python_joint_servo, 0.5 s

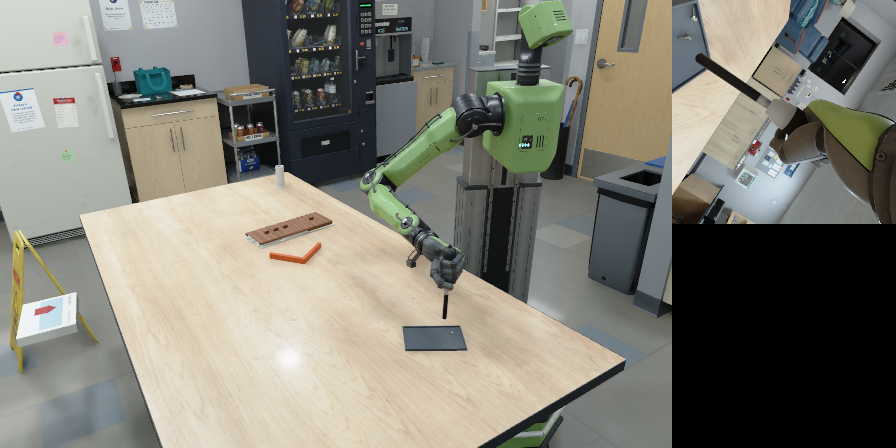R joints -18 51 113 -3 -43, 525 -343 183, 93 -37 -7, 37 93 -5, 0, tips 35 64 103, 20 38 67, 5 37 66, -10 35 60. Torso joints 682. Base. Camera 1537 -604 778, -92 2 -40, 4 100 -4
arm.servo_j([-0.314, 0.883, 1.975, -0.060, -0.743])
arm.gripper.move(0.000)
arm.move_thumb(0.035, 0.064, 0.103)
arm.move_index(0.020, 0.038, 0.067)
arm.move_middle(0.005, 0.037, 0.066)
arm.move_ring(-0.010, 0.035, 0.060)
torso.move(0.682)
base.move(0.000, 0.000, 0.000)

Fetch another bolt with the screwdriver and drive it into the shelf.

arm.servo_j([-0.302, 0.792, 1.916, 0.000, -0.823])
arm.move_thumb(0.035, 0.065, 0.101)
arm.move_index(0.020, 0.045, 0.059)
arm.move_middle(0.005, 0.047, 0.060)
arm.move_ring(-0.010, 0.045, 0.053)
